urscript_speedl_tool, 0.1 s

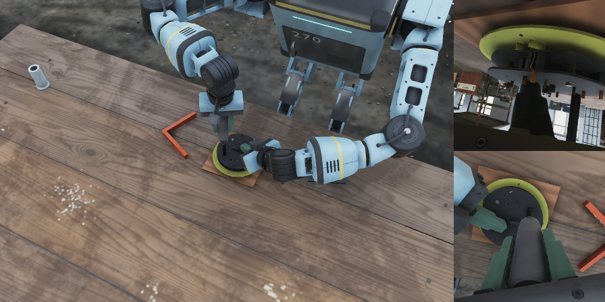R -35 892 715, 0 100 0, -100 0 -5, 31. L 30 1015 731, -46 57 68, -83 0 -56, 0. Base. Camera 1068, -2 82 58, 100 3 0

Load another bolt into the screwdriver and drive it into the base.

speedl(in_tool([0.000, 0.000, 0.000, 0.00, 0.00, 0.00]), a=5) # right
rq_move(254) # right
speedl(in_tool([0.000, 0.000, 0.000, 0.00, 0.00, 0.00]), a=5) # left
rq_move(255) # left
set_base([0.000, 0.000, 0.00])
